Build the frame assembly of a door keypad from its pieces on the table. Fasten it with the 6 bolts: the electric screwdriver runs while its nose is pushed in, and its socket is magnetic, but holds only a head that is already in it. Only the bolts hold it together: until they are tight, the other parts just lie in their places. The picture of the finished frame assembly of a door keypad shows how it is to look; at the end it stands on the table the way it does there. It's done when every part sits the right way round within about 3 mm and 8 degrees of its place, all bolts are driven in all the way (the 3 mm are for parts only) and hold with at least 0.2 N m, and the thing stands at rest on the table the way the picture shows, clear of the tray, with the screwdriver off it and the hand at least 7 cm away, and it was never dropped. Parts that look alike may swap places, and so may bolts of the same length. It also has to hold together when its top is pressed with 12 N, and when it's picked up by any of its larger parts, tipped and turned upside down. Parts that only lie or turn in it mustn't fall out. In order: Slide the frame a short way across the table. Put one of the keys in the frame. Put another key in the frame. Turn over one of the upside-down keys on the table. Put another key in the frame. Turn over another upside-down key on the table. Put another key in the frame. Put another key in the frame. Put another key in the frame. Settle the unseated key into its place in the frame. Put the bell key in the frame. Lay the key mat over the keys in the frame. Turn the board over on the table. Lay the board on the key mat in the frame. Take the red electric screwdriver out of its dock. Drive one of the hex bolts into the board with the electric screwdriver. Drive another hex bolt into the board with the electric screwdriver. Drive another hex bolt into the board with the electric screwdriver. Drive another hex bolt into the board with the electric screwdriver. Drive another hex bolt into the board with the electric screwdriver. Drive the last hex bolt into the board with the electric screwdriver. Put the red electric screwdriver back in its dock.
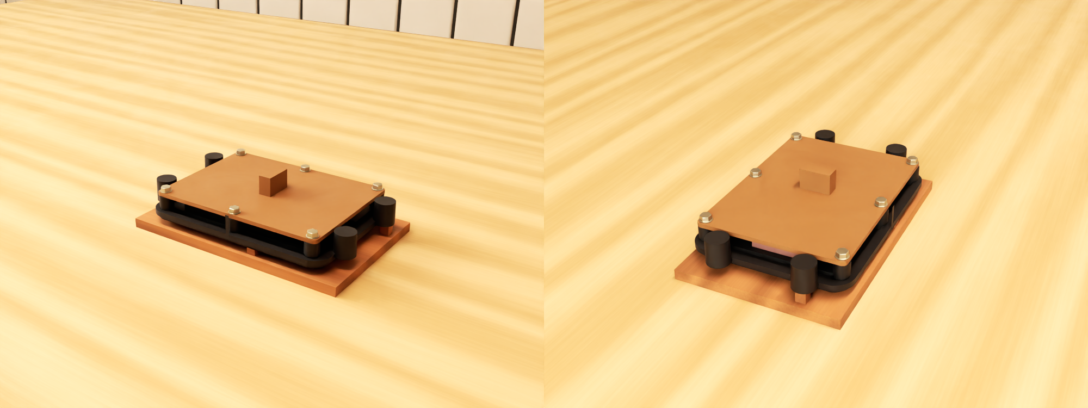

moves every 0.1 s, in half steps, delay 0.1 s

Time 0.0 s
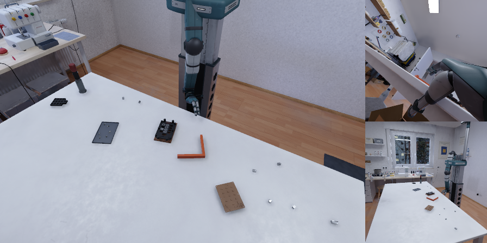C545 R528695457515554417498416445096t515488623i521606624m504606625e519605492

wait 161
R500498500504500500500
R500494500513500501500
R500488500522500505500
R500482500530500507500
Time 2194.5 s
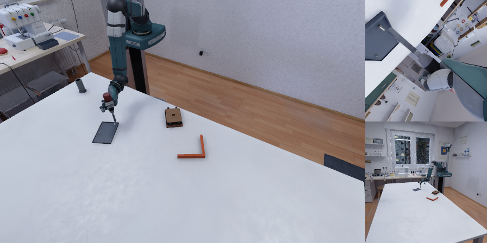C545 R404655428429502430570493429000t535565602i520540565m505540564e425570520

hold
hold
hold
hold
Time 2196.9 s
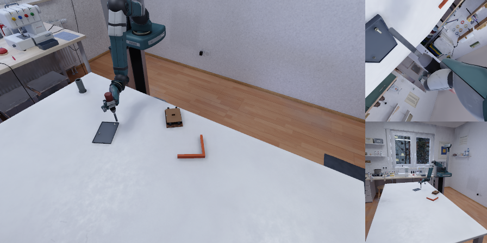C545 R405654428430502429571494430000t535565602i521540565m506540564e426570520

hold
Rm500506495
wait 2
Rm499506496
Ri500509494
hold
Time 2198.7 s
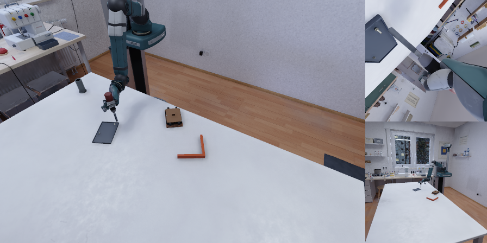C545 R405654428430502429571494430000t535565602i520540565m506540563e426570520

hold
hold
Rm500506495
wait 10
Rm499506496
hold
hold
Ri501509494
hold
hold
Rm501506495
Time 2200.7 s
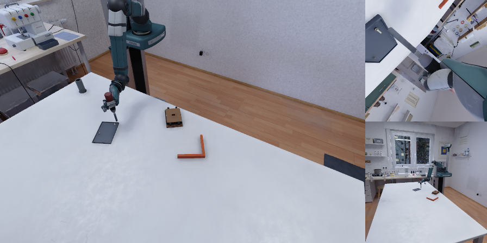C545 R405654428430502429571494430000t535565602i520540565m505540564e426570520

hold
hold
hold
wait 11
R492500503500502500500
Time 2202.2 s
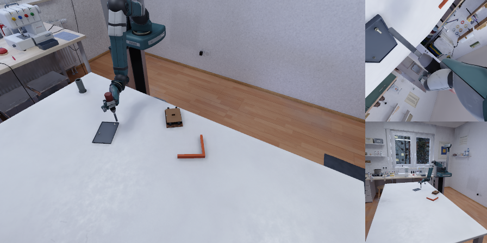C545 R405654428430502429571494430000t535565602i520540565m506540564e426570520

R482504508500504500500
R481506511
R487508506499502498500
R496510499
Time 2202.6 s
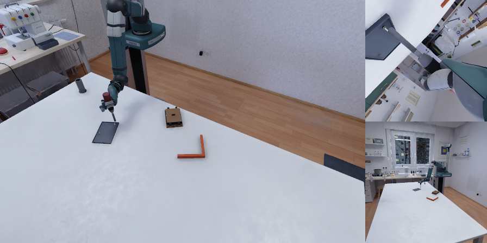C545 R402656430428501430569494428000t535565602i520540565m506540564e424570520

R497508492m499507495
R498504488
R499500484
R500498481
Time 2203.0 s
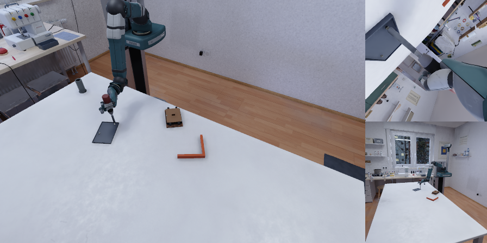C545 R401657428428501431569493428000t535565602i520540565m505540563e424573519

R500498481
R501494485m501506496
R504486492
R512482498502498499500
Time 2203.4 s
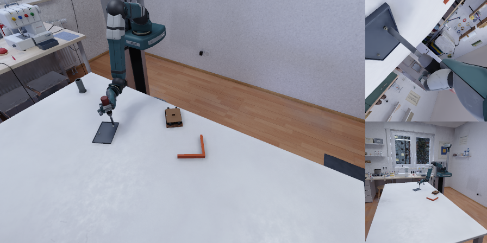C545 R401657424428501430569493428000t535565602i520540565m505540564e424574519

R522488501502496499500
R522492501
hold
R503498501
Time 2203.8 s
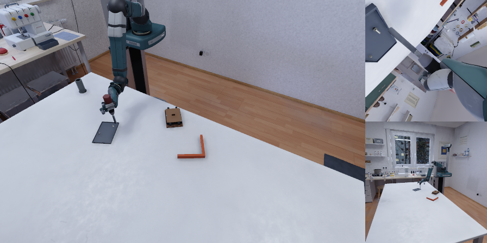C545 R405654424430502429571494430000t535565602i520540565m506540564e426571519

hold
Rm500506495
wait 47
Rm500506496
hold
hold
hold
hold
hold
hold
hold
hold
hold
hold
hold
hold
hold
hold
Rm501505495
hold
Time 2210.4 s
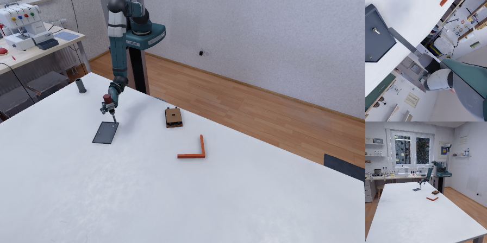C545 R405654424430502429571494430000t535565602i520540565m505540564e426571519

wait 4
Rm500506496
hold
hold
hold
Rm499506495
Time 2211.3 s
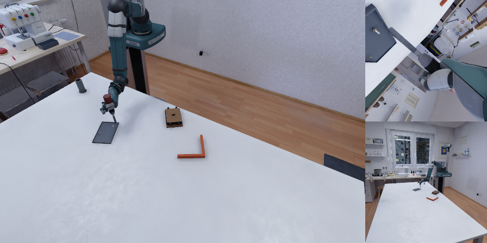C545 R405654424430502429571494430000t535565602i520540565m506540564e426571519

R498500507
R494502525
R489504542500502500500
R488504544500504500500
R490506537
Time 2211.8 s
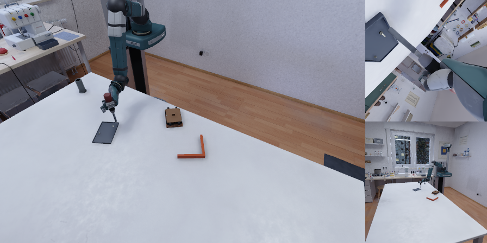C545 R403655429429501430570494429000t535565602i520540565m505540564e425570520

R494508525
R497510516m501506496
hold
R497502497
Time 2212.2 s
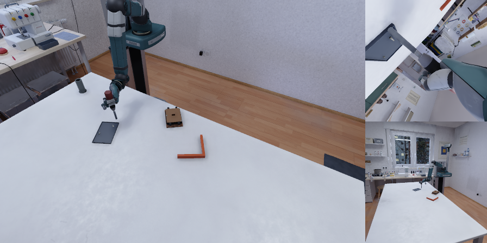C545 R402657435428501431569494428000t535565602i520540565m505540564e424570520

R495498479
R491498456499500498500
R488502434
R488502424
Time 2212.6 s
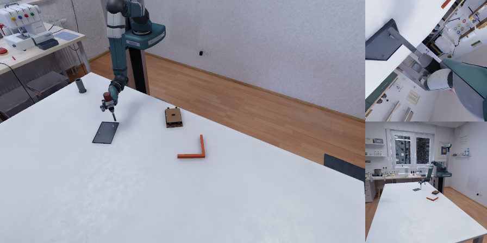C545 R401657430428501431569493428000t535565602i520540565m506540564e424572519

R491498427
R494494441m500506495
R498494463
R500492483
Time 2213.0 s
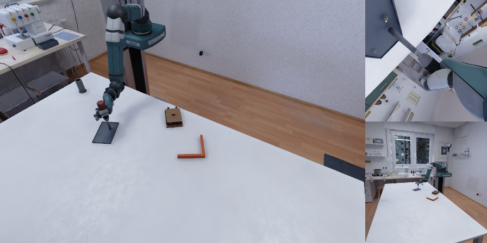C545 R398657415428501431569493428000t535565602i520540565m506540564e423579517

R503488497
R506484504
R510488516
R514494523502498499500
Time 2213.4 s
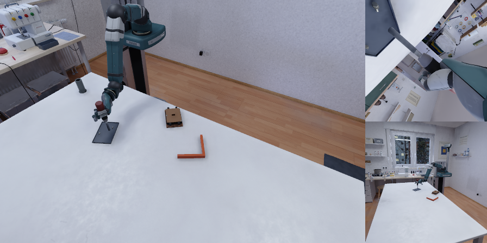C545 R398655413428501431569493428000t535565602i520540565m506540564e424578517

R517498524
R514500523500498500500
R514498521
R510498518
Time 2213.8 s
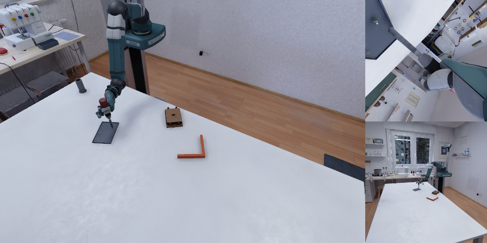C545 R402655418429501430570494429000t535565602i520540565m506540564e425574518

R506498511
hold
hold
hold
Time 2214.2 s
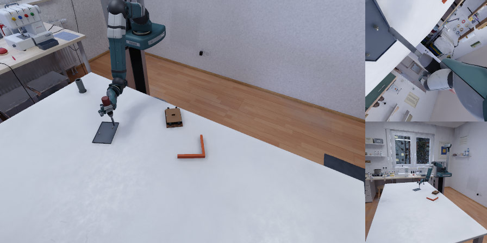C545 R403655421429501429571494429000t535565602i520540565m506540564e426573519

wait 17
Rm499506496
hold
hold
hold
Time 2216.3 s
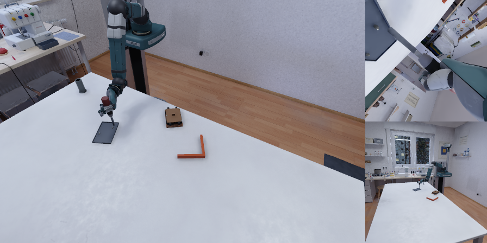C545 R403655421429501429571494429000t535565602i520540565m505540564e425573519

hold
Rm501506495
hold
hold
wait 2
